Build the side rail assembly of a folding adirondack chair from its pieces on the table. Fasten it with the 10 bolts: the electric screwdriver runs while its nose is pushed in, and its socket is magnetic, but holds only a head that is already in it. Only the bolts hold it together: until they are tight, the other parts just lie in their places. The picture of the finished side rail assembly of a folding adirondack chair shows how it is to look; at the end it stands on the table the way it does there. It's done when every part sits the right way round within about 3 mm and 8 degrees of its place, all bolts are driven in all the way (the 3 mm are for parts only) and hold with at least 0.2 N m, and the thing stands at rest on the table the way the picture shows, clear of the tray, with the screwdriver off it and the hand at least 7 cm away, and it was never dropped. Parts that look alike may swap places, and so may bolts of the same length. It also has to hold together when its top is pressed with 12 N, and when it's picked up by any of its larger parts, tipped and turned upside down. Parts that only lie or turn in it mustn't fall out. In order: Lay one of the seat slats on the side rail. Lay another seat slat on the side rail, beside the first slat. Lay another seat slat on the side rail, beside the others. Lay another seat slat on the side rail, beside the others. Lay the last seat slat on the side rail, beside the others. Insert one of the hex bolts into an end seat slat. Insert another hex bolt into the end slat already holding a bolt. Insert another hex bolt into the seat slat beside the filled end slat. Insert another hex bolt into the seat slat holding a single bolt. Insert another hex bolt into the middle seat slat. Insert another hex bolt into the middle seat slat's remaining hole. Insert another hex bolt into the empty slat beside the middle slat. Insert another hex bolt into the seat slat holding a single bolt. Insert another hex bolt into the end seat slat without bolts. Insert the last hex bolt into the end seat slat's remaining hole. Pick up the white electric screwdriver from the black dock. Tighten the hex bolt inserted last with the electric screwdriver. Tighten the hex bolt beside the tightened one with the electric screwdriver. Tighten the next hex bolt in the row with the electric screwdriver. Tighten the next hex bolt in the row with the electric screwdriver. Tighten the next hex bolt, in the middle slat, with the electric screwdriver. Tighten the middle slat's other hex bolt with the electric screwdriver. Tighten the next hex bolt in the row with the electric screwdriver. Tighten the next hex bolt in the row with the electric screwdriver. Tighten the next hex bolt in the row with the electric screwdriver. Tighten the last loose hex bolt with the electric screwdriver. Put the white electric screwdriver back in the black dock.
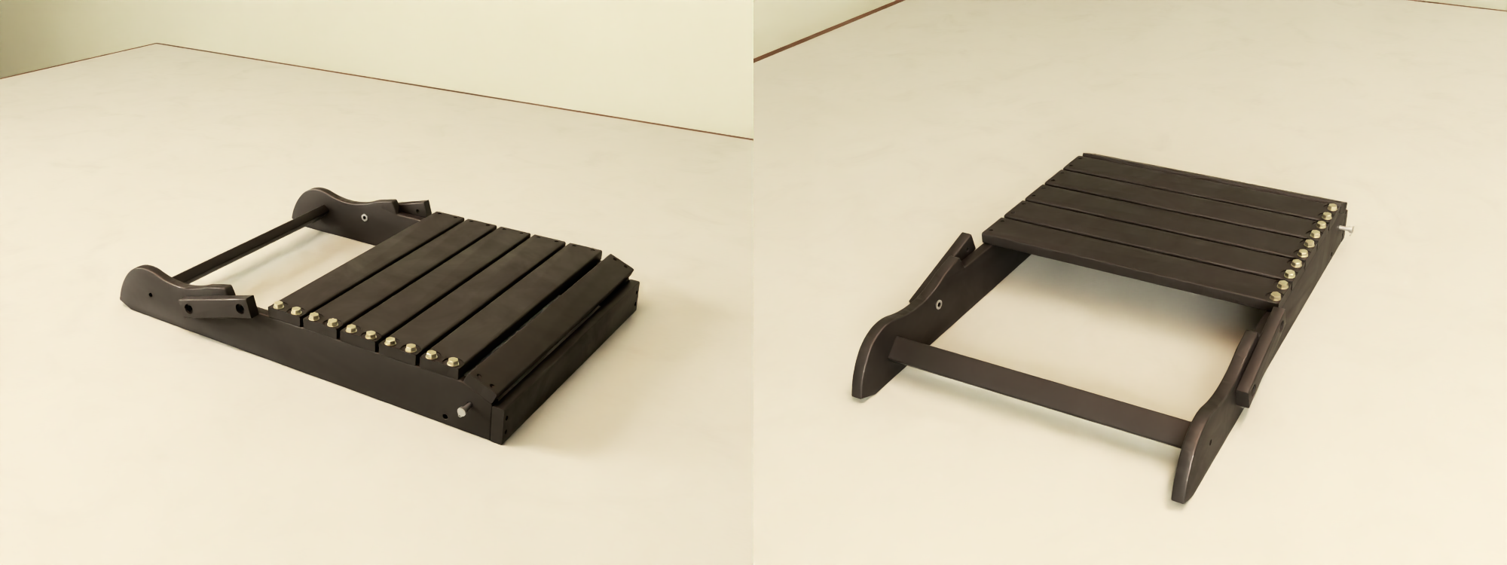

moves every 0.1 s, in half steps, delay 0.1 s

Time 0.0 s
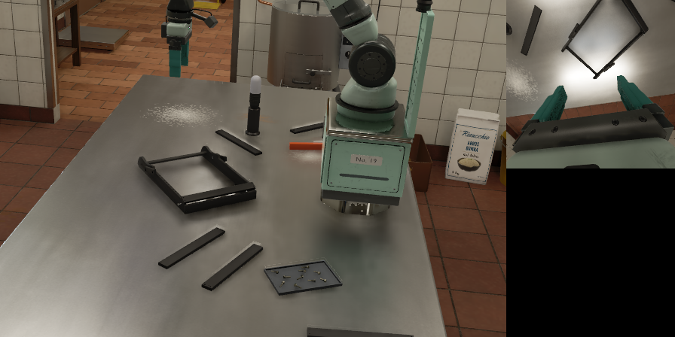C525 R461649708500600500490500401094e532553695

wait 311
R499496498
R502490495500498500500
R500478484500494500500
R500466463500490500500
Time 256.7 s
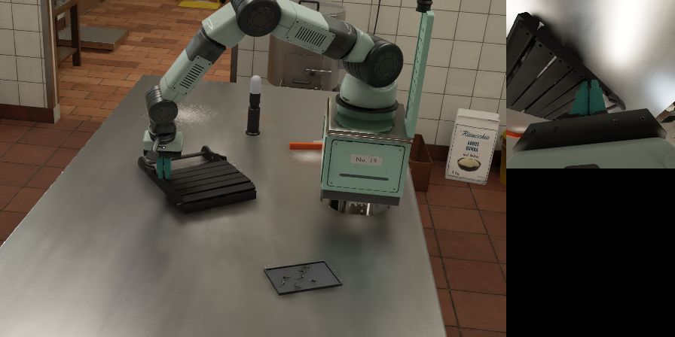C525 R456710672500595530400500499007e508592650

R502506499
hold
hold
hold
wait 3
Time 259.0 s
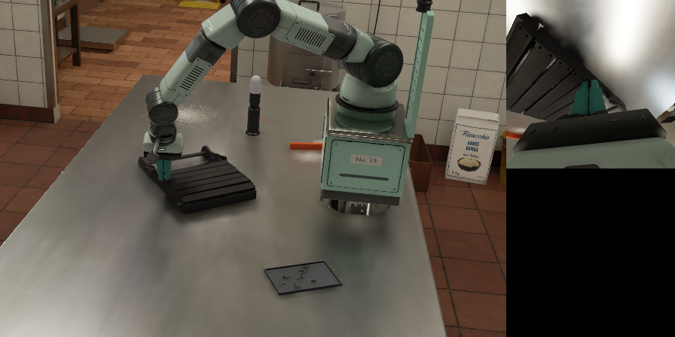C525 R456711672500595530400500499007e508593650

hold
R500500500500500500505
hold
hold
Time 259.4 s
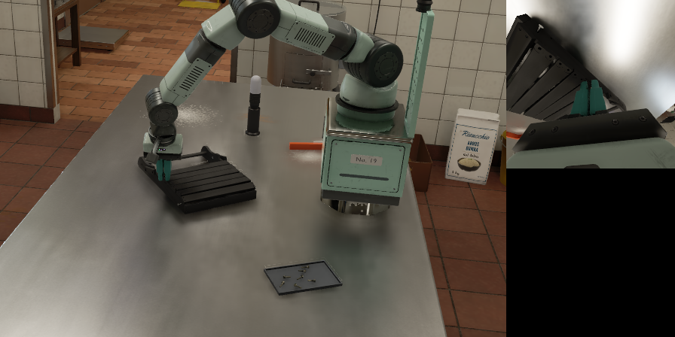C525 R456711672500595530400500499012e508593650

hold
hold
hold
hold
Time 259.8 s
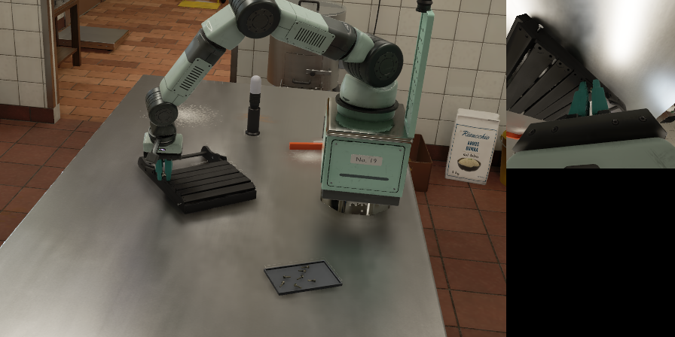C525 R456711672500595530400500499012e508593650

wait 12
R500498500
R499492498
R500478496499498498500
R502464492501494497500
R506454478502482492500
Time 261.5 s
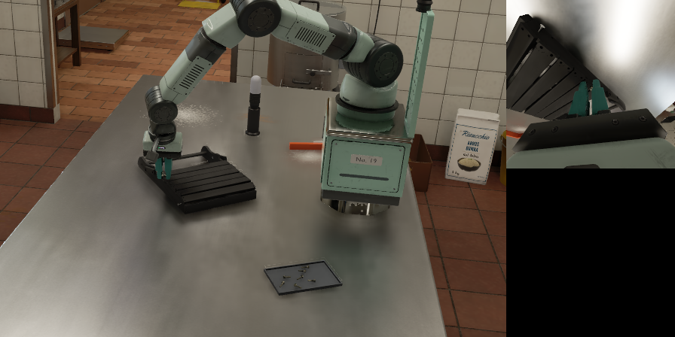C525 R456709671500595530400501499012e509591650

R511448459504466486500
R517450437505450481500
R524456420509436474509
R531466409512428473500
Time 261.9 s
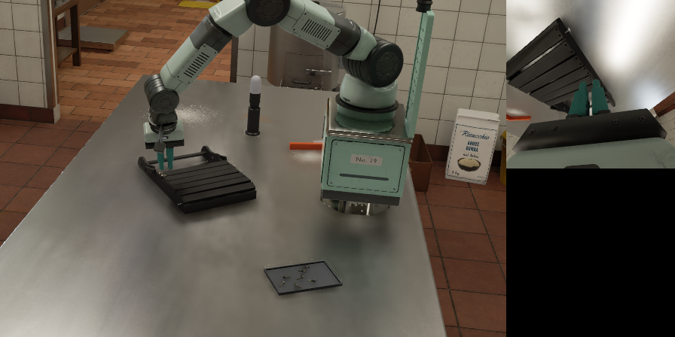C525 R458699663502595532403510476012e514585647

R536474406513424470500e527494466
R542484407513424470500
R543492409515424469500
R545496408515422471500
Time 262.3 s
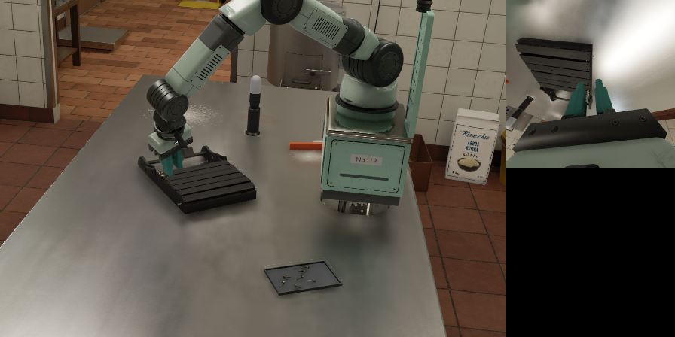C525 R465693644501591541432531433021e519583640

R545496413517422470500
R549498417517424470500
R558500416519424469500
R562502419521424472500
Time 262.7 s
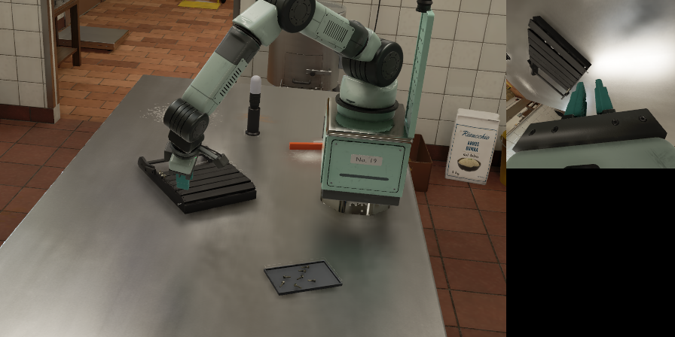C525 R475692626495586551487550414021e525586630

R567502419523426471500
R571502423525426472500
R573504426525426472500
R576510432526426474500
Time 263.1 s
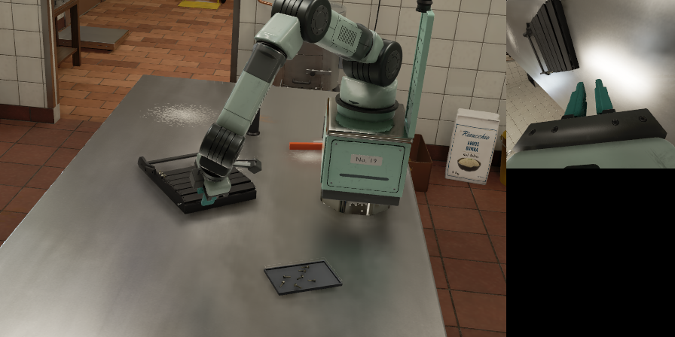C525 R488692609482579558543559432021e534589620

R581512429529424474500
R581514436530426476500
R578516442531428478500
R581514447532428480500
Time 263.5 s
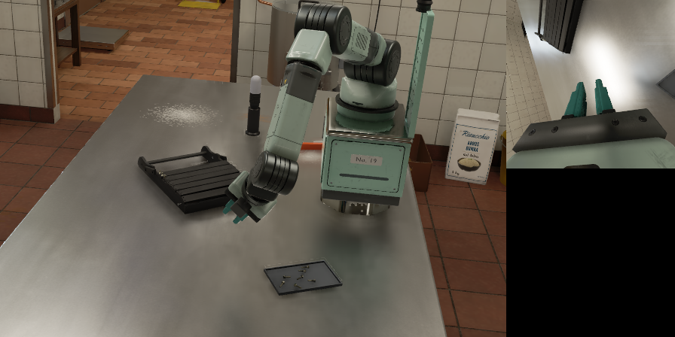C525 R504695594464572559579557478021e545593611

R584512450535430480500
R589514454536430482500
R589520459537430484500
R594524463540430486500
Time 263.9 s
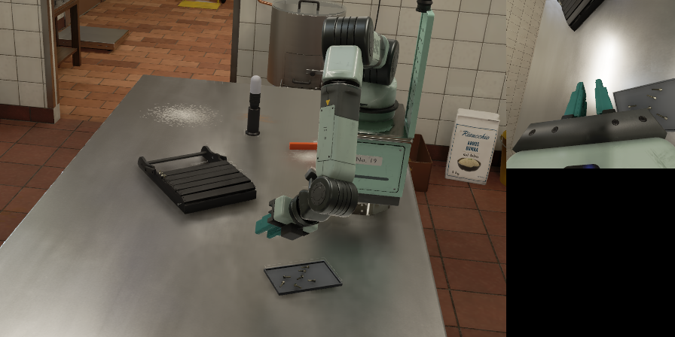C525 R521697583445565553584543534021e558597604

R590528468540432489500
R592538476539434492500
R586544481538438494500
R574548485533448497500
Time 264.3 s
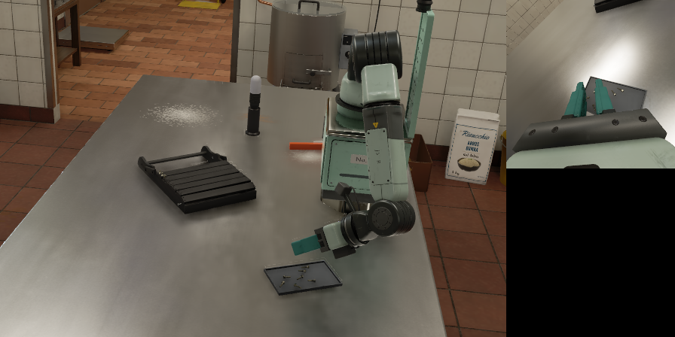C525 R541704576428557538557519580021e573603599

R557546486525462500500
R535540489516476500500e527544491
R518530495510486501500
R503516498
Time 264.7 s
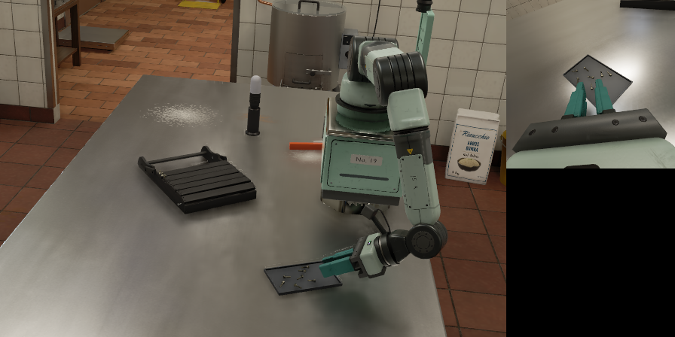C525 R553713573419552526531501595021e583612595

hold
hold
hold
hold
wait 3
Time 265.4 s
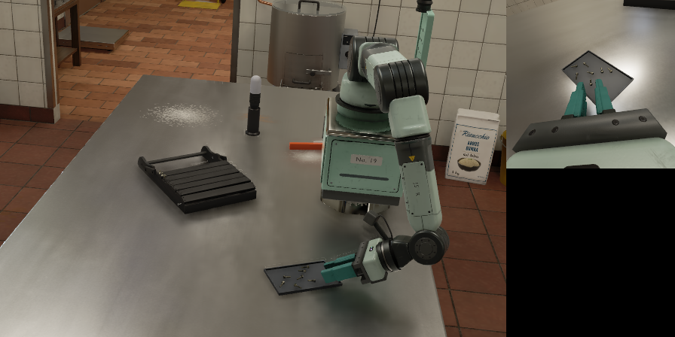C525 R554715573418551525529500596021e584615595

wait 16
R500500500500500500495
R497500502
R490502503500498500500
R481506504
R477512504500498500500
R478514506
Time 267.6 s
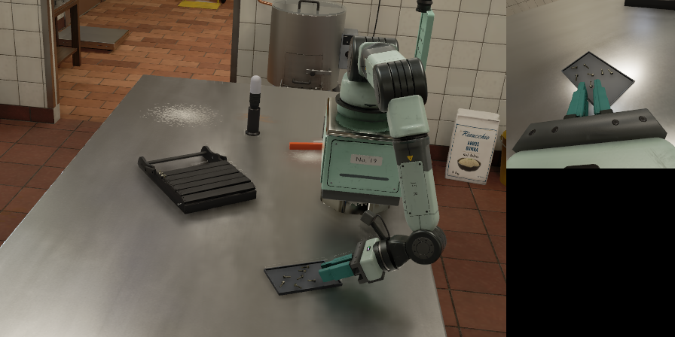C525 R552716573418551524528500596016e583615595

R484510504500498500500
R489508504500498500503
R492506502
R494504501
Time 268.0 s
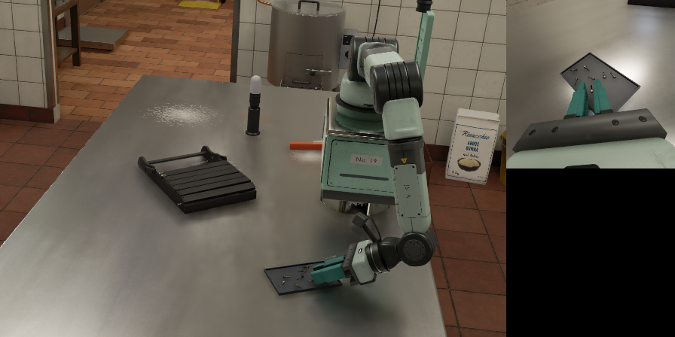C525 R548718574417551523527500596016e582616595

R496504500500500500495
R498504501
R500504500
R500502500
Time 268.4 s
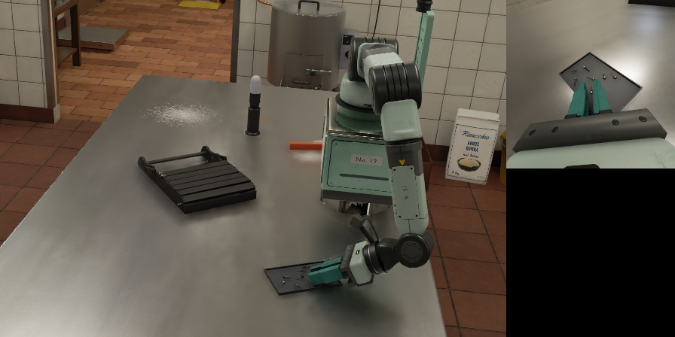C525 R547719574417551523527500596014e581616595

R500502500
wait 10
R500502500499500498496
hold
R500502500500500500496
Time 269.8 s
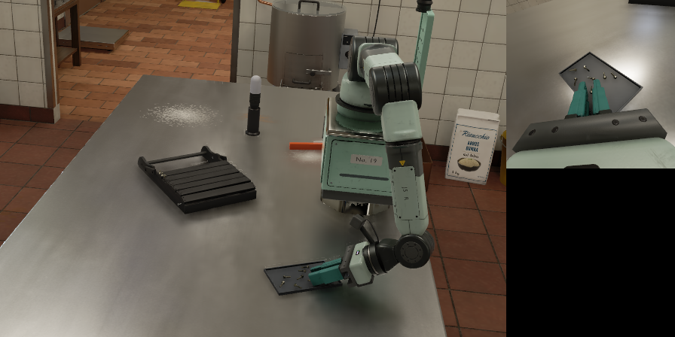C525 R547719574417551523527500596013e581616595

R500502500500500500497
R500502500500500500497
hold
hold
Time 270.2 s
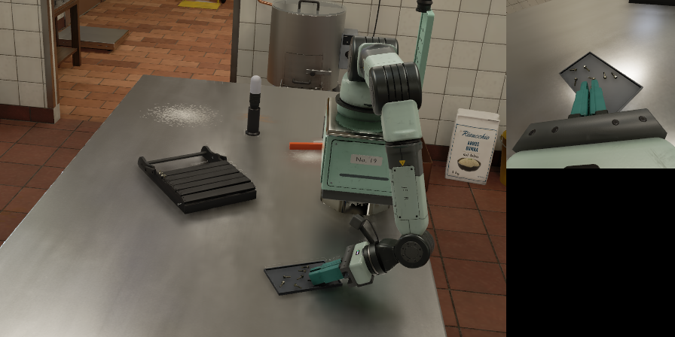C525 R547719574417551523527500596007e581616595

hold
R500500500
R500498500
R500494500
R498492501
R498492501
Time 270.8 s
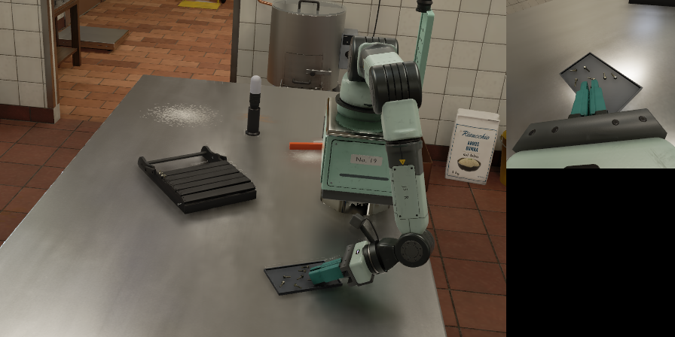C525 R547718574417551523527500596007e581615595

hold
hold
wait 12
R500496500500502500500
R494488501497504499500
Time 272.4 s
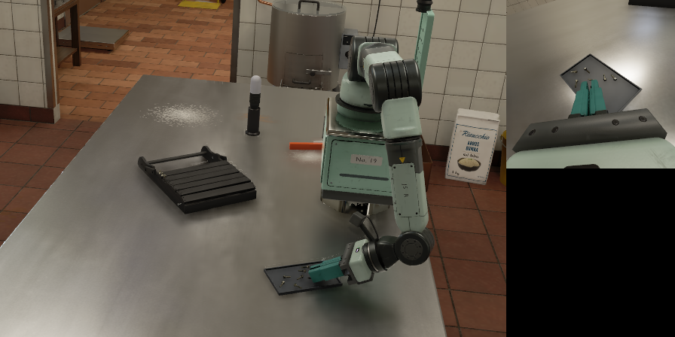C525 R547718574417551523527500596007e581615595

R485476502493510499500
R470460508486520499500
R455448514477534499500
R434444521469548502500
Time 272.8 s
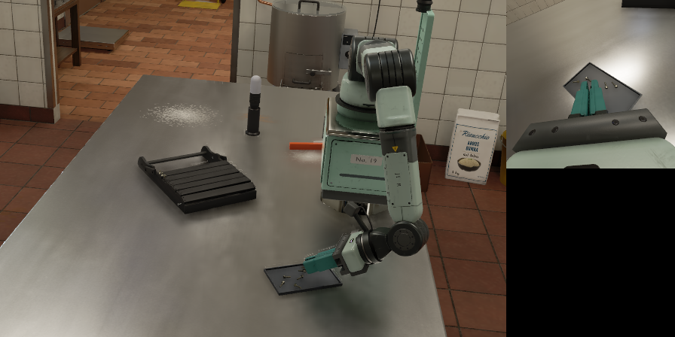C525 R543711576420553528537507593007e578610596

R420446529461560504500
R417456531457564506500
R412464536456570511500
R412472543457572513500
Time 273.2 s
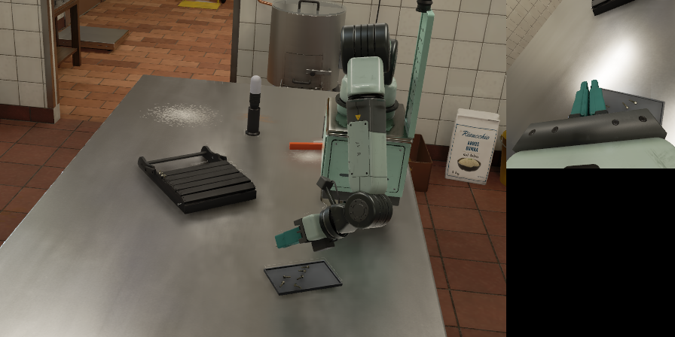C525 R526701582433561543570532564007e565599601

R407472555456576516500
R411474557458576519500
R415478557462578522500
R416480559463578523500
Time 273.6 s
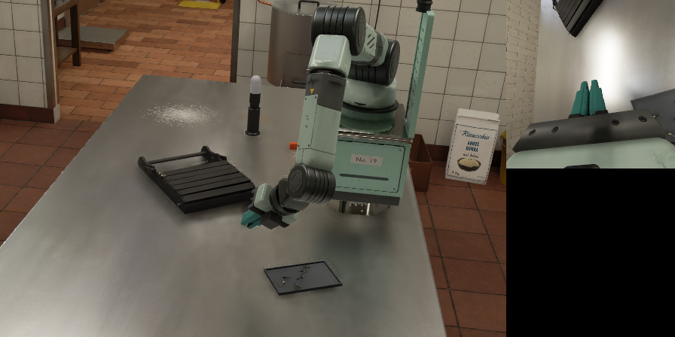C525 R508696593452569554584554507007e551592609

R419484564464578525500e436478545
R426490565465578527500
R428494571467580528500
R430496572469578527500
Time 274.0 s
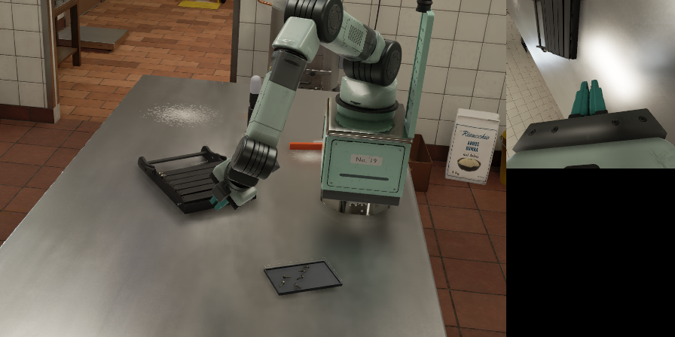C525 R490693609473577558554562442007e536587620

R429494577470580528500
R432496580473582529500
R439498578476582530500
R441502582477582532500
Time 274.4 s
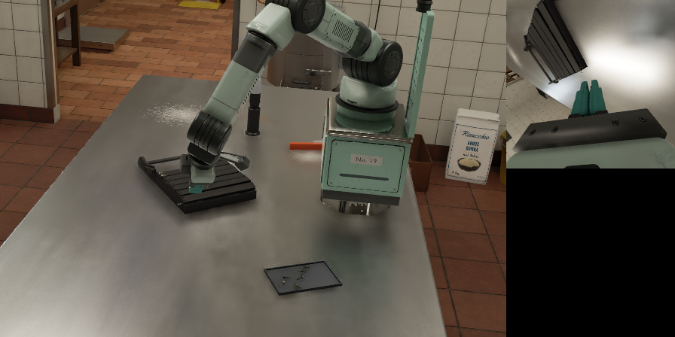C525 R478692623487583554506555416007e529585627

R446504583478582531500
R453506587480582530500
R458508588481582531500
R462514588483582530500
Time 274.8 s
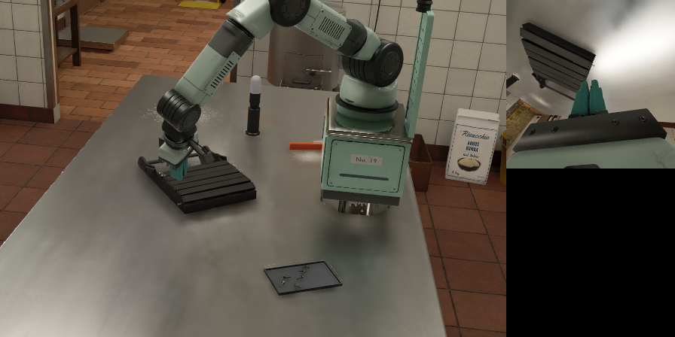C525 R466693643498590544439533428007e521583639

R464518591483582530500
R467526592485580529500
R472532589488576527500
R480540578490564524500
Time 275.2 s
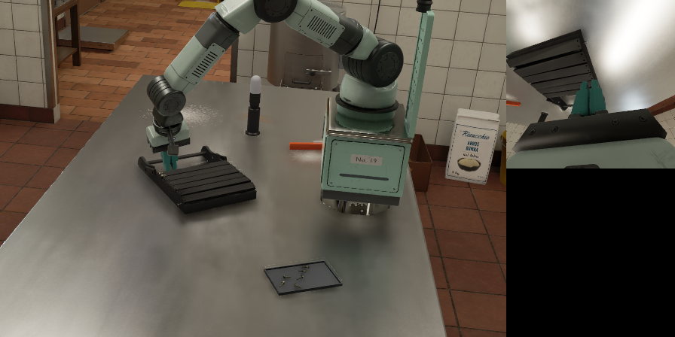C525 R460699662501594534404511473007e514584647

R483542560493550520500
R489536538495532512500
R495524519498516505500
hold
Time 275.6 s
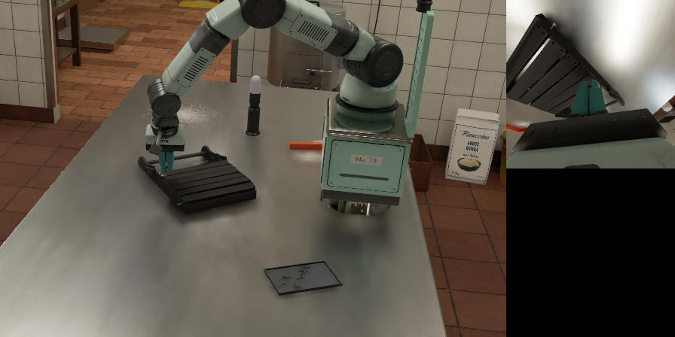C525 R458706671500595530400501499007e510588650

R500504500
hold
hold
R500500500498500501500
hold
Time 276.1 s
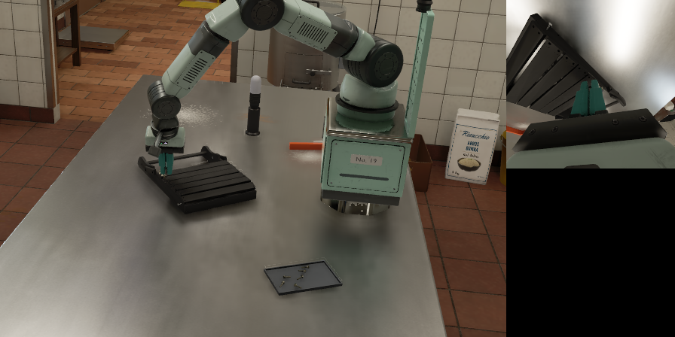C525 R458706671500595530400500499007e510588650

R500500500500500500500
hold
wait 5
R501502497
R503506494
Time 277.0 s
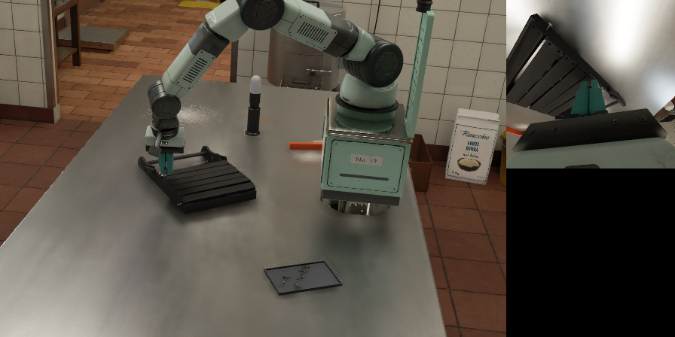C525 R458706671500595530400500500007e510588650

R504512491
R503514489
R501512490
R501510493
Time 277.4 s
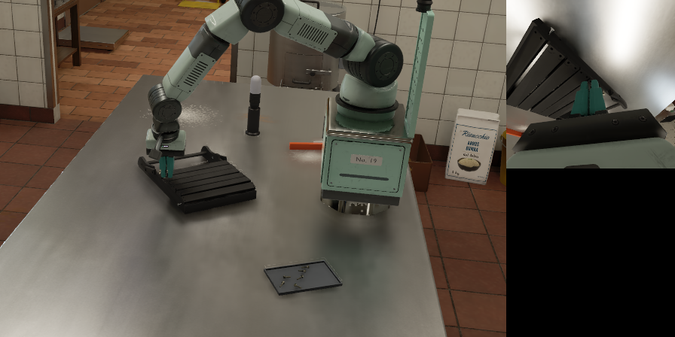C525 R458709669500595530400500499007e510590649

R501506497
hold
R500502500
hold
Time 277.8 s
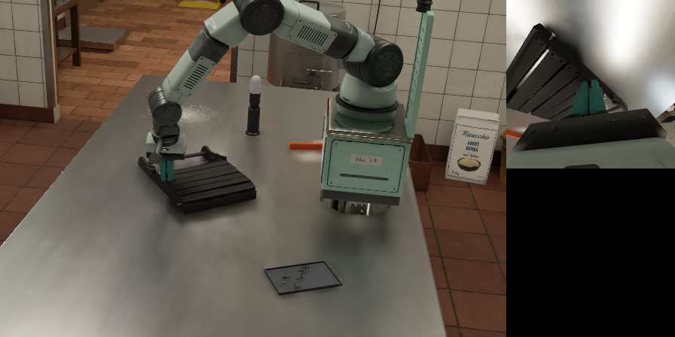C525 R458710668500595530400500500007e510591648

hold
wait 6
R500498500
hold
hold
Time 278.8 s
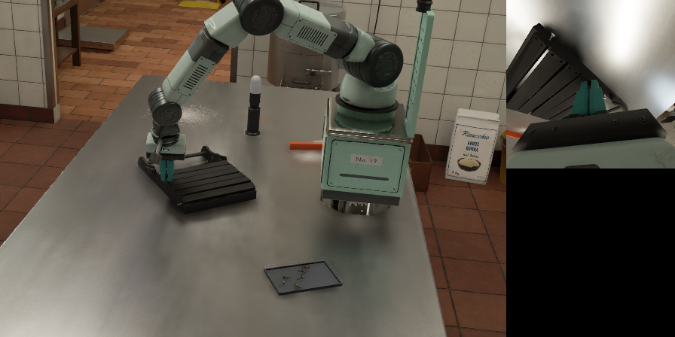C525 R458710668500595530400500500007e510591648

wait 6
R498502501
R500506500
R500508500
hold
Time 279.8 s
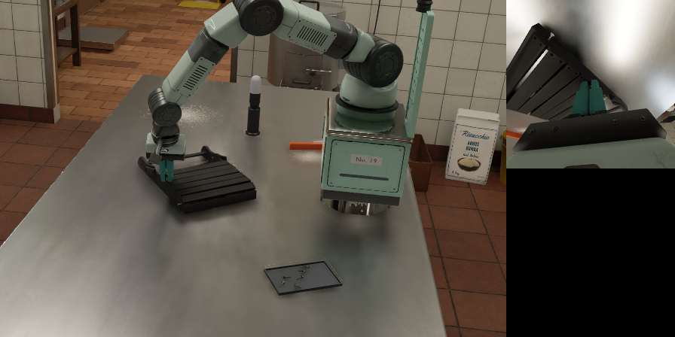C525 R458711668500595530400500500007e510591648

hold
R500500500
hold
hold
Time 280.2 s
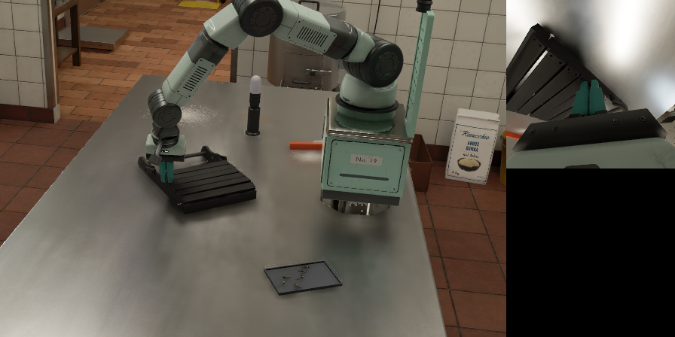C525 R458711668500595530400500500007e509592648

hold
hold
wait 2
R499498498
R497498499
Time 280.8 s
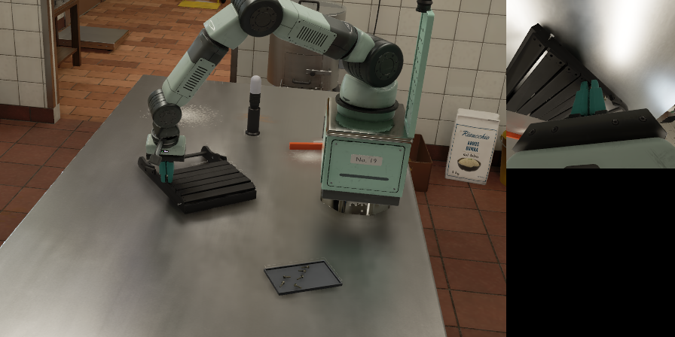C525 R458711668500595530400500500007e509592648

hold
hold
R500502500500500500505
hold
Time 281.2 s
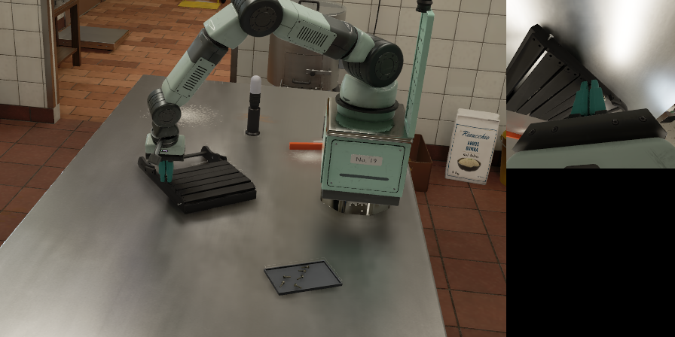C525 R458711668500595530400500500007e509592648

R500500500
hold
hold
hold
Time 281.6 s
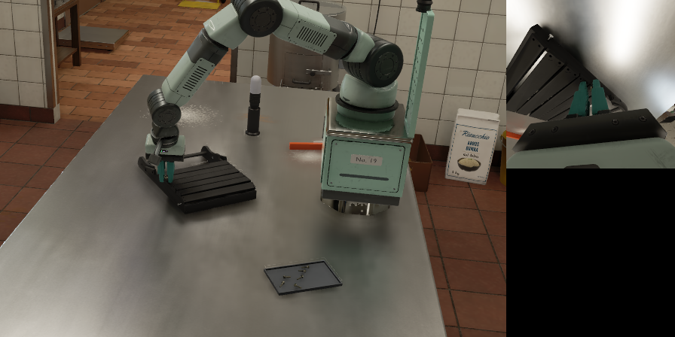C525 R458711668500595530400500500012e509592648

hold
hold
hold
hold
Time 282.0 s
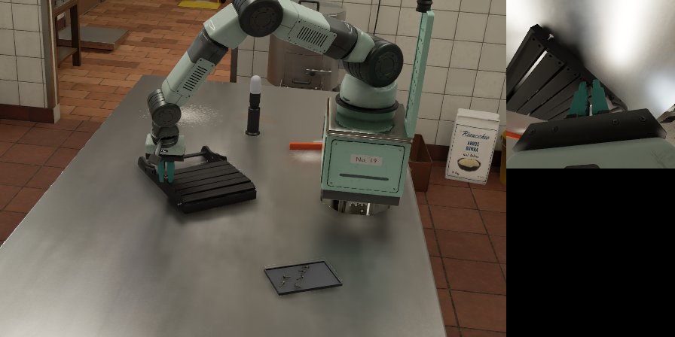C525 R458711668500595530400500500012e509592648

hold
hold
hold
hold
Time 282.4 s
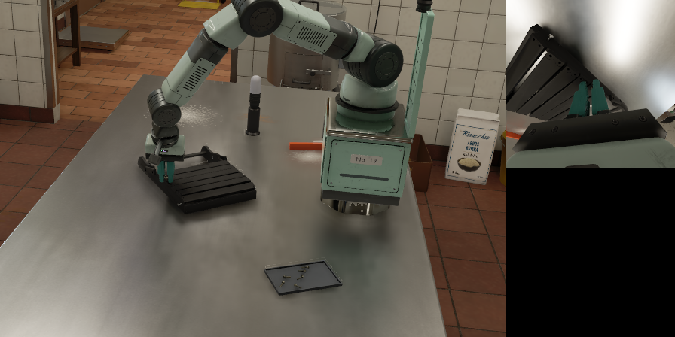C525 R458711668500595530400500500012e509592648

hold
hold
hold
hold
